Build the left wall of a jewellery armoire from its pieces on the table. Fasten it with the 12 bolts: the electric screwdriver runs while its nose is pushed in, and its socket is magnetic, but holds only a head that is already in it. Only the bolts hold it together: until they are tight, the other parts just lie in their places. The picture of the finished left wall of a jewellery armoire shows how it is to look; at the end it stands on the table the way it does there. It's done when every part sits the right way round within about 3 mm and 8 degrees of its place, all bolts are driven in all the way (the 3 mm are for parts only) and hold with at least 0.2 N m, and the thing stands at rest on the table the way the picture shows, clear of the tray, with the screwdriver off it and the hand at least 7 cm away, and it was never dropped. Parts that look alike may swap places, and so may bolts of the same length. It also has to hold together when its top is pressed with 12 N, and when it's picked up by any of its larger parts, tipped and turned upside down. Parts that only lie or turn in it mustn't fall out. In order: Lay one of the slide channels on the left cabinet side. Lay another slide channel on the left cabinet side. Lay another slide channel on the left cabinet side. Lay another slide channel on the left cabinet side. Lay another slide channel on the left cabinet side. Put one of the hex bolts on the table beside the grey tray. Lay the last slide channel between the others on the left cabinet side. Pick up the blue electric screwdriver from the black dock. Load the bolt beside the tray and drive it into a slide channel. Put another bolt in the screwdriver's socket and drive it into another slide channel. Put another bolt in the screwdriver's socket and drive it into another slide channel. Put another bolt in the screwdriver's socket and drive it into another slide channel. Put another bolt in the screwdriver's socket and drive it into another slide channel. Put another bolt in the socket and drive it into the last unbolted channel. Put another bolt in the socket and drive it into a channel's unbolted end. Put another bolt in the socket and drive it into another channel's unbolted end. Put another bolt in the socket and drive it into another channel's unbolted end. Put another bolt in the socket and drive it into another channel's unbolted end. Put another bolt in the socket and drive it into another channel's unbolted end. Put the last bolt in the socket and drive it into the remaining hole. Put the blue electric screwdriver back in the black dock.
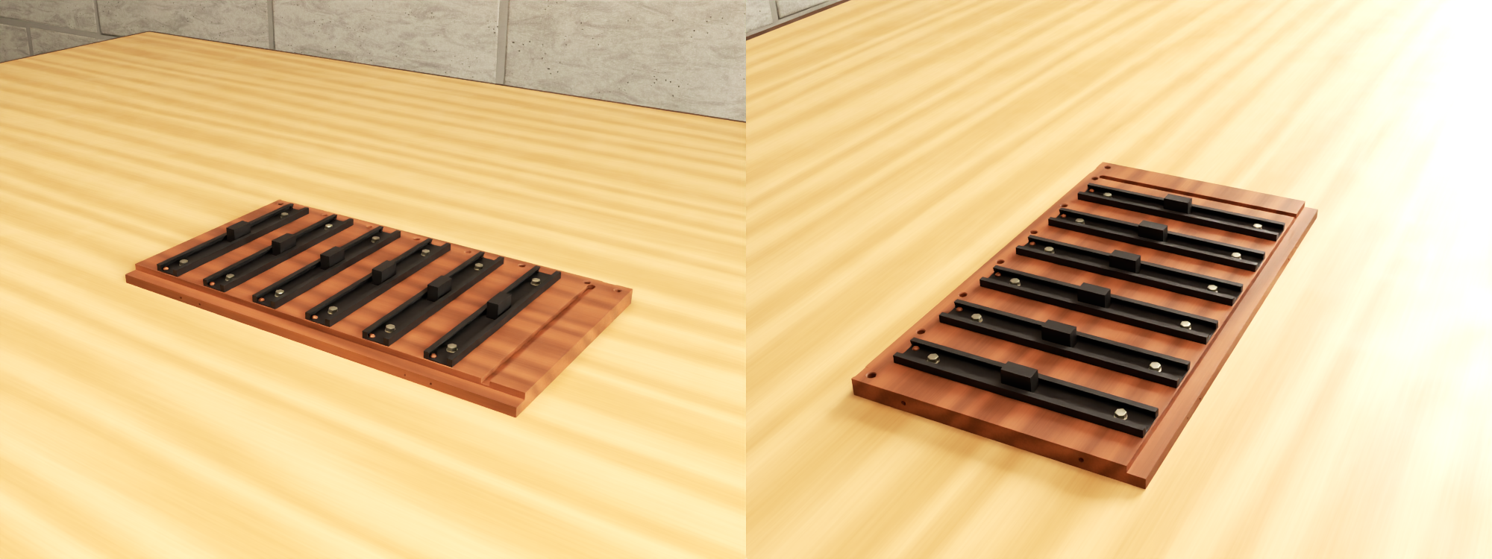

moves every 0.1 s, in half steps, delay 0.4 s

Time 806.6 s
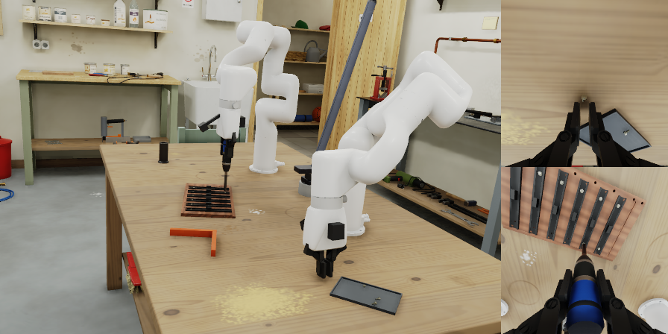C516 R488602650499600501459499591031e524501742 L556637509505599490593499537011e625518566

L500500500500500500500
hold
hold
hold
hold
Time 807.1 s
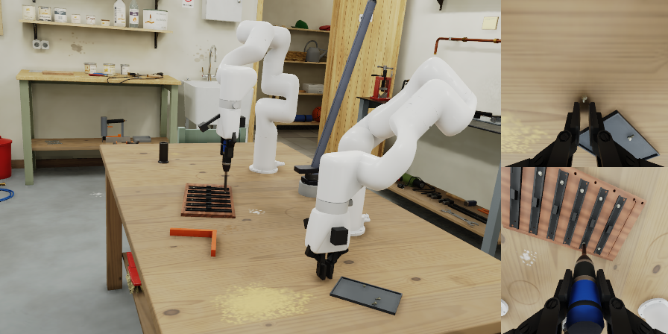C516 R488602650499600501459499591031e524501742 L556637509501600496593500536011e629522564

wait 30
L500502500500504500500
L498506499500514500500
L496508499500516500500
L496506499500510500500
L501504498
L501504498
hold
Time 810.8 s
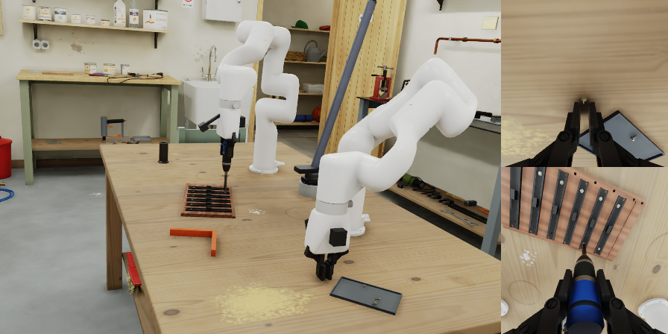C516 R488602650499600501459499591031e524501742 L556638509501600496595500530011e629523563

L500502500
hold
hold
hold
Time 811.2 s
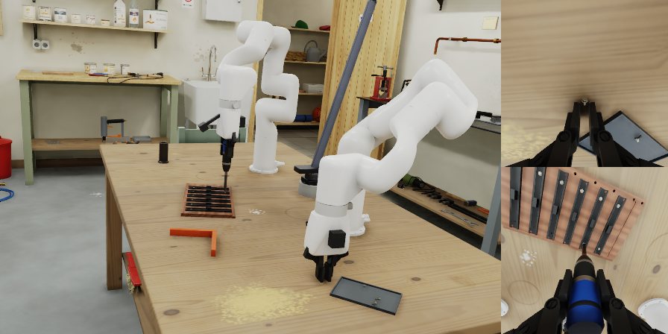C516 R488602650499600501459499591031e524501742 L556639508501600497596500528012e629524562

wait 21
L500502500500500500488
hold
hold
hold
hold
hold
hold
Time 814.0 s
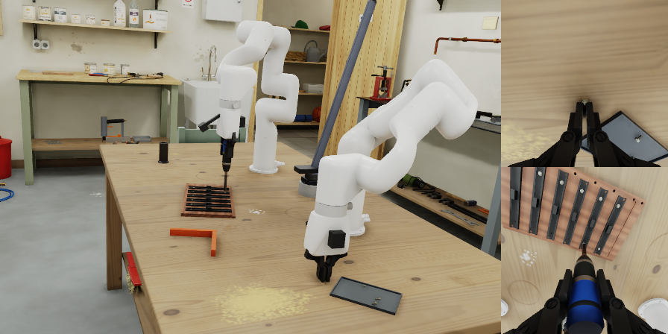C516 R488602650499600501459499591031e524501742 L556639508501600497596500528003e629524562

hold
hold
hold
hold
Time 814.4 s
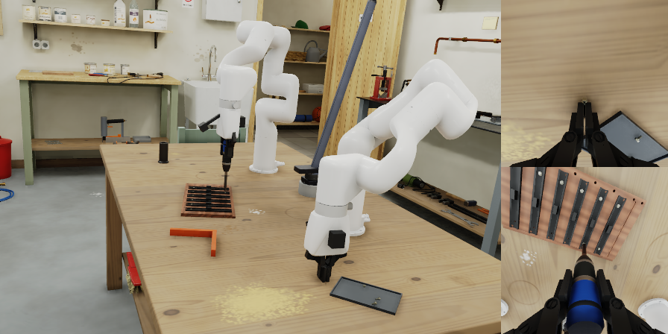C516 R488602650499600501459499591031e524501742 L556639508501600497596500528002e629524562

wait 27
R500492500 L500492500
R500480500 L499478502
R501468492498500499500 L493458506502500501500
R502464482496502499500 L487442519508498503500
R505466470495508496500 L470444540513498505500
R506466455491514495500 L453462564519498507500e514512503
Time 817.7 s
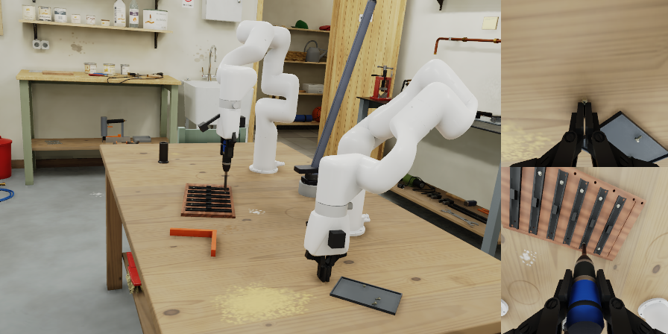C516 R488602650499600501459499591031e524501742 L556638509501600497596500528002e630524563

R508468443486522491500 L441478580523498506500
R511472434481528489500 L437486584527496508500
R510474427476536485500 L433490588528498510500
R512480428473540481500 L438494582530496511500
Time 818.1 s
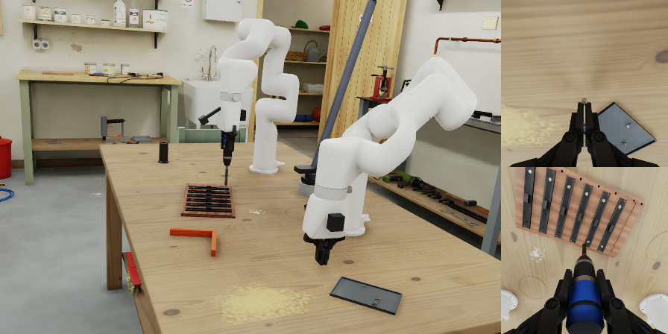C516 R488595647500600498462502592031e524501743 L553628513499600501596501529002e632522569

R510478427472542479500 L438492582530496511500
R512478428473540475500 L436490581530496511500e495526456
R512474426474538473500 L434492587530496511500
R512476428476534472500 L437492585526496510500
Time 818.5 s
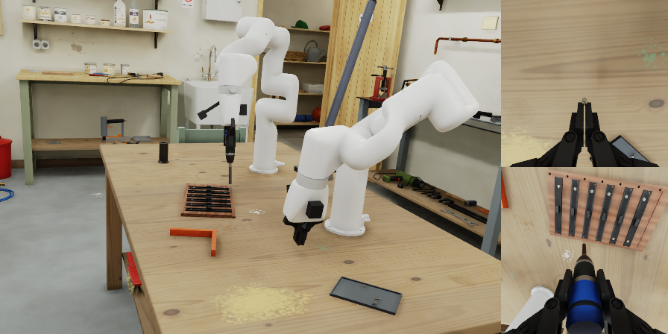C516 R490589633507599485482516597031e523501739 L540624530493598518595501531002e632525565

R512484432481530476500 L439492584524498509500
R510492438484524479500 L438492582523498508500
R512502449487518484500 L443494573519498507500
R507510462491512490500 L454494562515498506500
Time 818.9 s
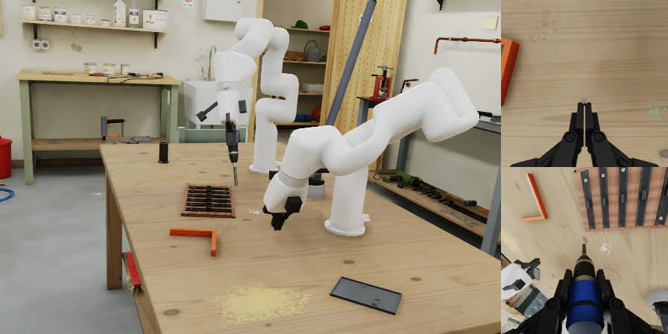C516 R492585619515593465511533594031e522502735 L528623546486592537594501533002e630530555

R508516473496506494500 L463494548509498503500e478512473
R506514483 L474496531
R503510491 L485498518
hold
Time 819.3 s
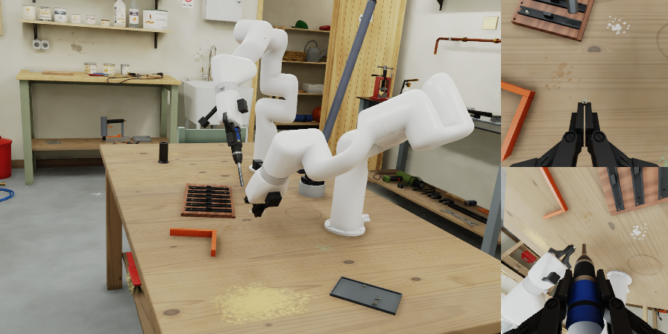C516 R495582604522583449537541583031e520503728 L514621566480583553594500535002e624533546

R500500500
hold
L500500500502500501500
hold
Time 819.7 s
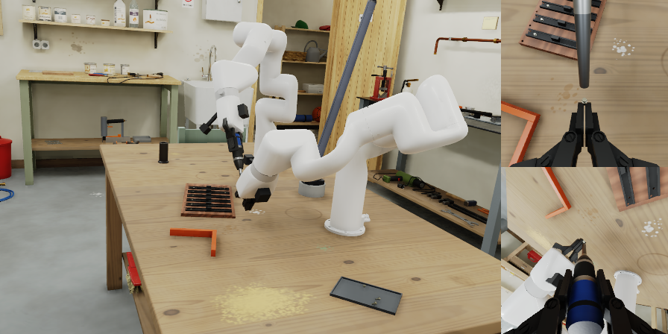C516 R496586600522582447540541582031e519505725 L508620573479580556593500536002e620534542

hold
hold
hold
hold
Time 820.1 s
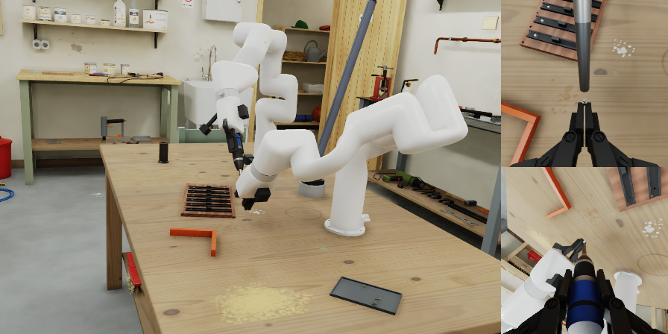C516 R496586600522582447540541582031e519505724 L508620574478580556593500536002e620534542

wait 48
R500502500
R501508496
R503516491
R504516489498500499500
R503512492
R501506496 L500498500
R501502498
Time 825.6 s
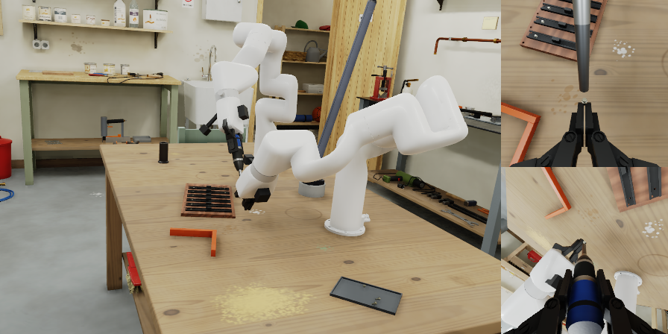C516 R496587599522582447540541582031e519505724 L508620574478580557593500536002e620534542

R501500498
hold
R501500498
hold
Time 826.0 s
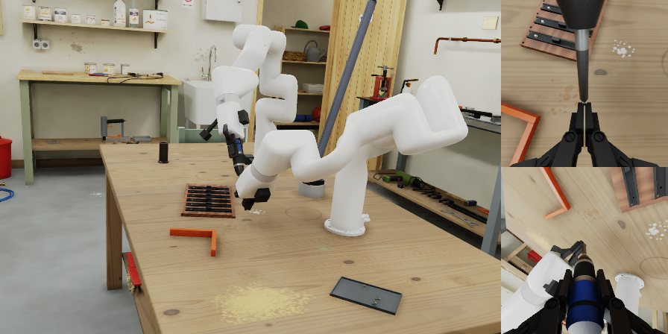C516 R497590598522582447541542581031e518506722 L508620574478580557593500536002e620534542

R501500498
hold
hold
hold
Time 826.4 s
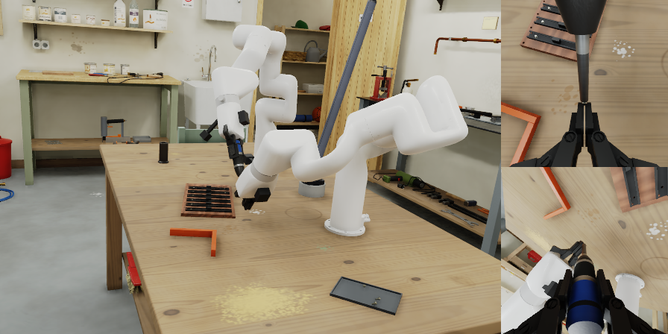C516 R497590597522582447540542581031e518506721 L508620574478580556593500536002e620534542

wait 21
R501502498499498504500
R501502498497488509500
R499504497491472518500 L500500500500500500500
R500504496486452531500
R502500494484436543500e504502495
R504498495481424553500
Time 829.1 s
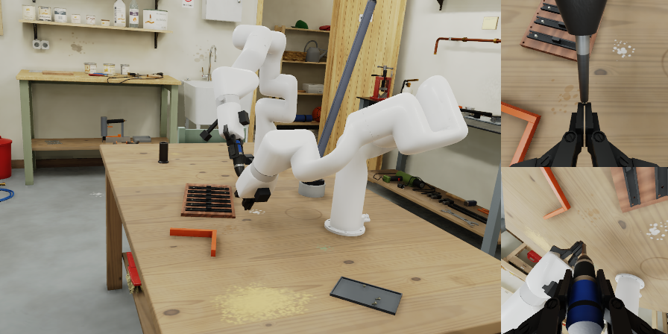C516 R497590597522582447539542582031e518506721 L508620573478580556593500536002e620534542

R501498498478420554500
R501500498477420551500
R501500496480424550500
R503498497481430546500
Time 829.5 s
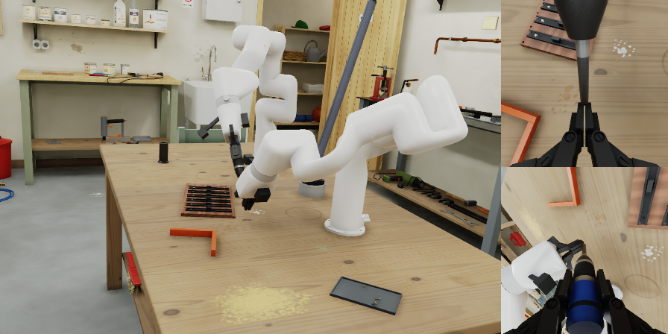C516 R497590596522582448502553585031e518506720 L508620573478580556593500536002e620534542

R503498499484446537500
R501500498495480513500 L499498502
R501500498502508494500
R500502500503512492500
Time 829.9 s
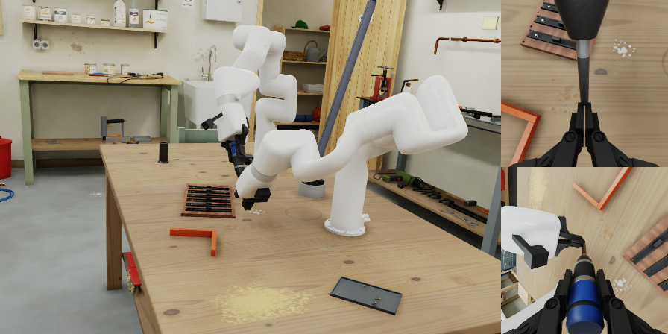C516 R498590596521582447436553557031e518506721 L508620573478580556593500536002e620534542

hold
hold
hold
hold
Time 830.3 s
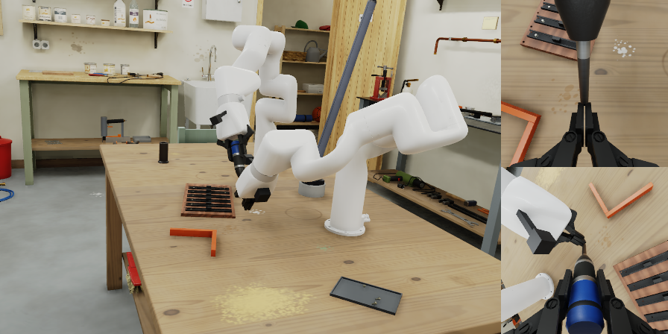C516 R498590596520583447420545540031e518506721 L507620573478580556593500536002e620534542

hold
hold
hold
hold
hold
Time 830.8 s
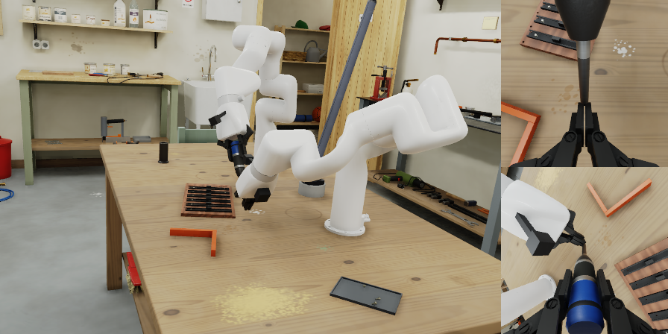C516 R498590596520582447422546542031e518506721 L507620573478580556593500536002e620534542

R501500498
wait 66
L500500500500500500514
L500500500500500500510
hold
hold
R497492501 L501500496
R494484511 L507498486
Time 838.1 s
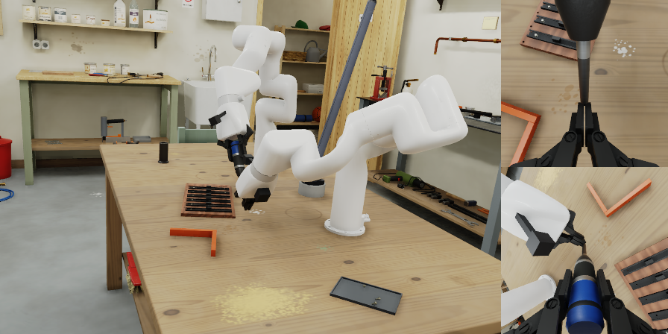C516 R498590596520583447422546542031e518506721 L507620573478580556593500536004e620534542

R491474524503502499500 L515496469501498498497
R485472546511510498500 L530496453501492492500
R482478566524518498500 L546500444502482482500
R480494584535528498500 L559504437505472470500
